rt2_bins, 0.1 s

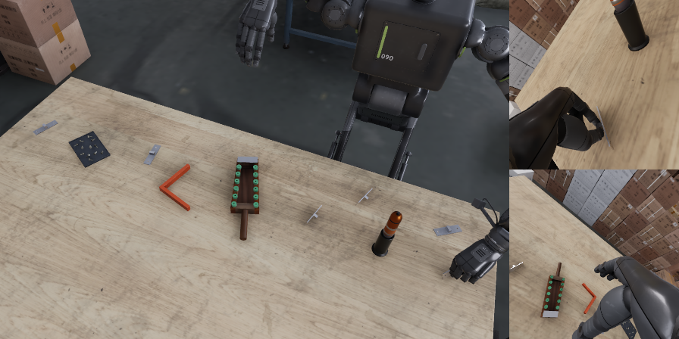R 354 -339 473, 0 0 -100, 100 0 0, 96, tips 15 -12 123, 21 106 124, 4 106 125, -13 107 122, -28 104 102. L 510 332 28, 3 3 -100, -79 62 0, 0, tips 15 -37 125, 16 -55 126, 6 -44 67, -10 -41 59, -22 -41 54. Base. Camera 1196 2 1083, -59 -25 -77, -40 92 1

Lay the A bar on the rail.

0 128 128 128 128 128 128 0 128 128 128 128 128 128 128 128 128 128 128 128 128 128 128 128 128 128 139 120 128 255 128 128 128 128 128 128 128 128 128 128 128 128 128 128 128 128 128 128
